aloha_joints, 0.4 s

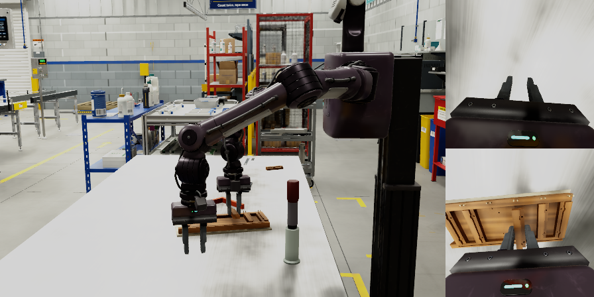R joints 74 4 -99 74 -72 -11 53, 446 54 816, -2 7 -100, -96 -26 0, 21. L joints 97 55 -130 66 -60 17 -150, 520 483 856, 0 0 -100, 97 26 0, 31. Torso joints 759. Base. Camera 344 1623 1336, 9 -98 -19, -100 -9 -1
[1.696, 0.953, -2.270, 1.149, -1.041, 0.297, -2.626, 0.28, 1.283, 0.078, -1.724, 1.289, -1.263, -0.187, 0.924, 0.19, 0.759, 0.000, 0.000, 0.000]

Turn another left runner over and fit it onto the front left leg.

[1.695, 0.953, -2.270, 1.146, -1.040, 0.299, -2.627, 0.28, 1.275, 0.092, -1.719, 1.292, -1.247, -0.178, 0.908, 0.00, 0.760, 0.000, 0.000, 0.000]
